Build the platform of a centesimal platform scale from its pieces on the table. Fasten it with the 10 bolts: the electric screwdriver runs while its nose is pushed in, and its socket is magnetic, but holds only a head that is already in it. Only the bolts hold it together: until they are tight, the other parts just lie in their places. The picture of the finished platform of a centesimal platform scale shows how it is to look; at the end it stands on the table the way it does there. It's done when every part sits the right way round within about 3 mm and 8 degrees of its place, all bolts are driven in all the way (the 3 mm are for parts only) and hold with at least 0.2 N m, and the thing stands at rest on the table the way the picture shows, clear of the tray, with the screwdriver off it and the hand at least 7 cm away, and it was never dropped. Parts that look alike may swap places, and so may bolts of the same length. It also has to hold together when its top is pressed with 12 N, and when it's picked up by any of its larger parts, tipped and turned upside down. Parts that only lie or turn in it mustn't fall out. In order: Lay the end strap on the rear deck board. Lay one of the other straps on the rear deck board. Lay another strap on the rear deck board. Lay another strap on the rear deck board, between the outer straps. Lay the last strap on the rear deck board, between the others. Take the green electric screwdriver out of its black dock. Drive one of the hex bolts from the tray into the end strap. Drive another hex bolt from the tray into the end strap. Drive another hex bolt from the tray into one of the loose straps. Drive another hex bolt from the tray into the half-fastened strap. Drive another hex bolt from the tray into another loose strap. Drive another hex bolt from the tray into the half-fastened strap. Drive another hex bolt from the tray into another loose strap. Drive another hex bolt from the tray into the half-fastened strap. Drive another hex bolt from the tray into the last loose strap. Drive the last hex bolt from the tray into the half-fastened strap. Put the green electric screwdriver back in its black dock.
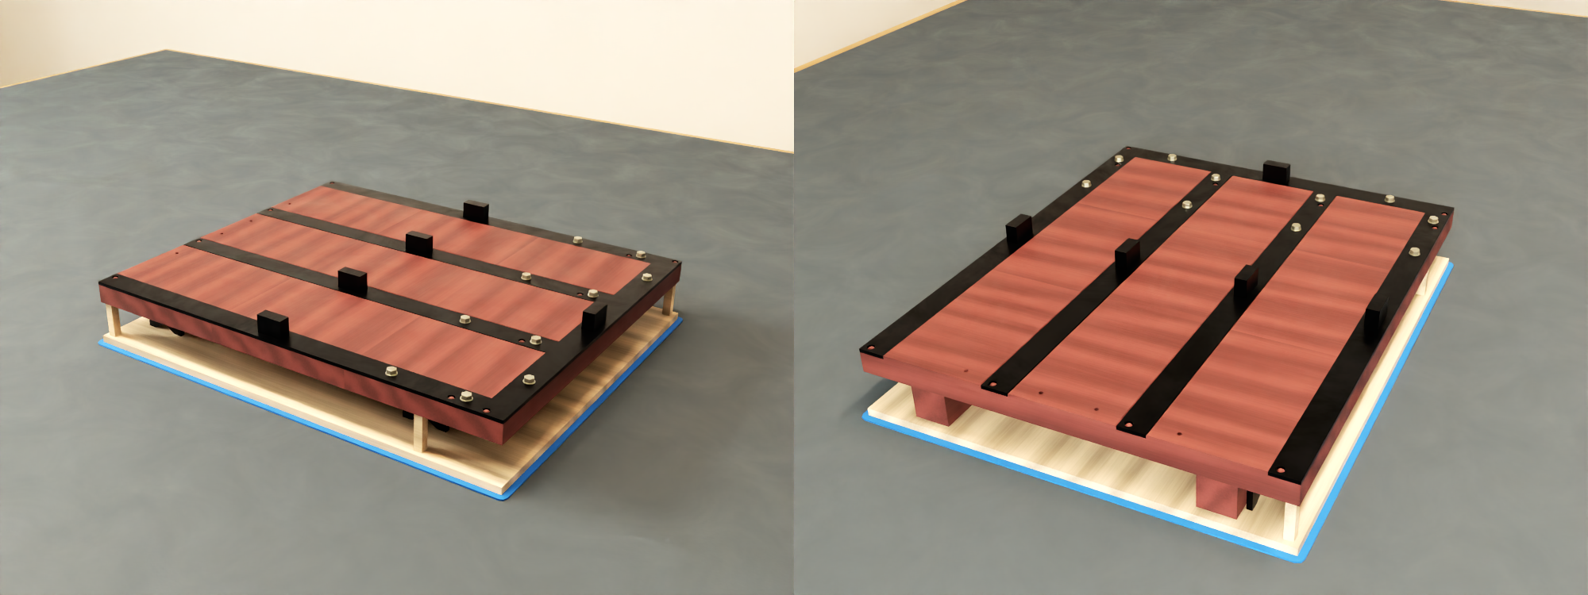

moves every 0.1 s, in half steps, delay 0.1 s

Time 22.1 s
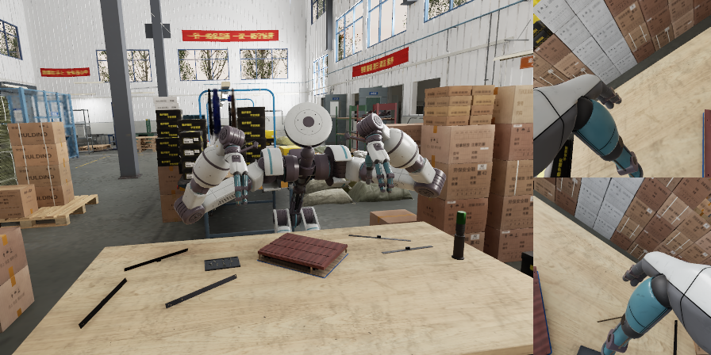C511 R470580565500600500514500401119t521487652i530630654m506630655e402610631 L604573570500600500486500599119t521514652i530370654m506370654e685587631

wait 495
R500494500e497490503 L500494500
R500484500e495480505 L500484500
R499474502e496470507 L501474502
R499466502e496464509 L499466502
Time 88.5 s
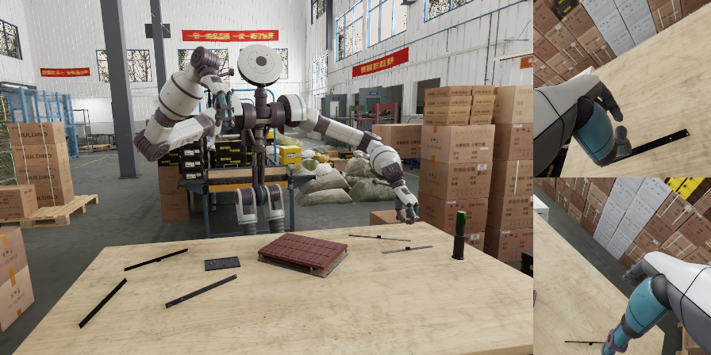C511 R460508544500600500539500408119t521487652i530630654m506630655e374530606 L650630604502600491468509594000t525458631i528429633m508446590e648549745

L523584510498500499500
L514566507e492520494
L509544504
L506526500
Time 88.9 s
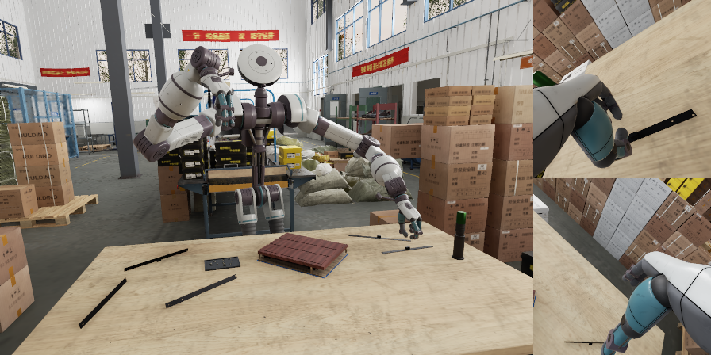C511 R460508544500600500539500408119t521487652i530630654m506630655e374530606 L655646606502599490468510594008t524462634i526422635m508446593e645555744

hold
hold
L498500501
hold
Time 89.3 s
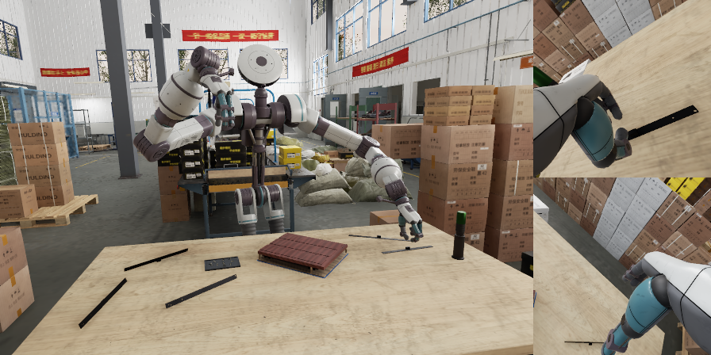C511 R460508544500600500539500408119t521487652i530630654m506630655e374530605 L656648606502599490468510594008t524463634i526422635m508446593e645556744

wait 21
L500502500
L498512499
L495524497499502498500
L495530495
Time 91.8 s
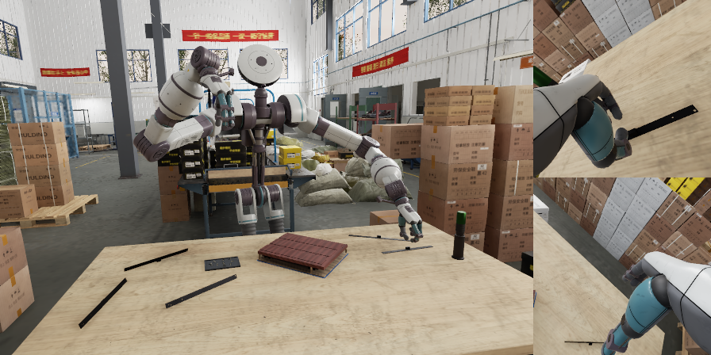C511 R460508544500600500539500408119t521487652i530630654m506630655e374530605 L655649606502599490468510594008t524463634i526421635m508446593e644557743

L496530499
L498526501
L498524501
L498518501
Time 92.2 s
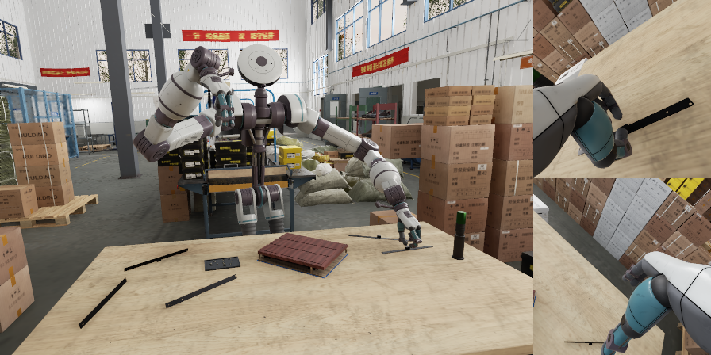C511 R460508544500600500539500408119t521487652i530630654m506630655e374530605 L654655605503599490469511594008t524463634i526421635m508446593e643561742

L501516502
hold
L500504500
hold
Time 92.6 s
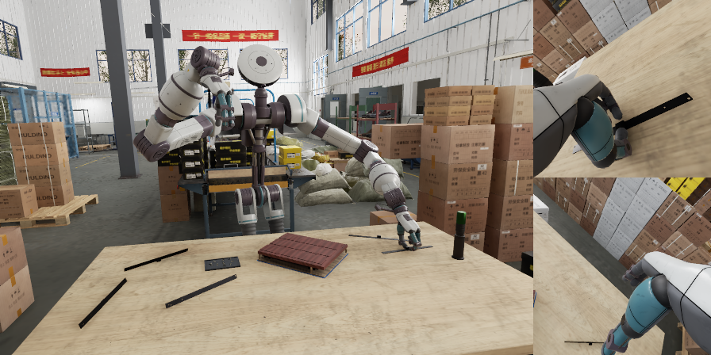C511 R460508544500600500539500408119t521487652i530630654m506630655e374530605 L654659605503599490469511594008t524463634i526421635m508446593e642562741

Lt500494500i500503500
Lt500493500i500505500
hold
Lt500501499i501505500
Li501505500
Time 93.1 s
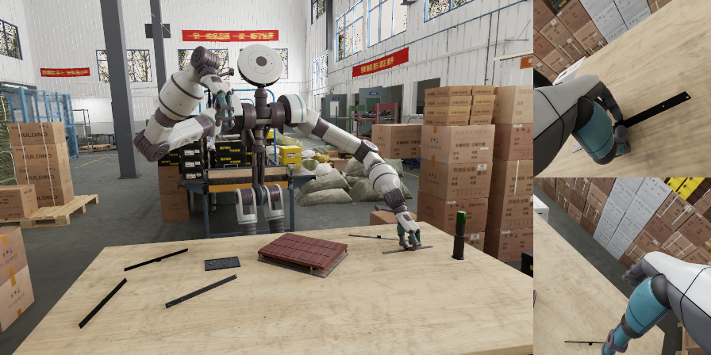C511 R460508544500600500539500408119t521487652i530630654m506630655e374530605 L654659605503599490469511594002t524458634i526425635m508446593e642562741

Lt500503500i501505500
Lt500501500i500501500
Lt500497500i500501499m500500499
Lt501494498i501504498m500500497
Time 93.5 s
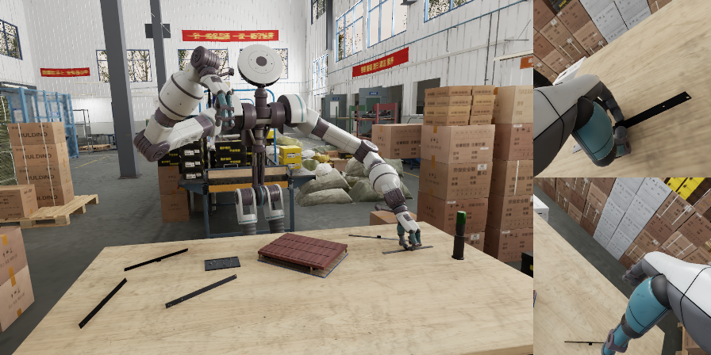C511 R460508544500600500539500408119t521487652i530630654m506630655e374530605 L654659605503599490469511594001t524460633i527430636m508446593e642562741

Lt501491496i501507496m500501496
Lm500500496
Lt501491496i501508496m500500496
Li501507497m500500496
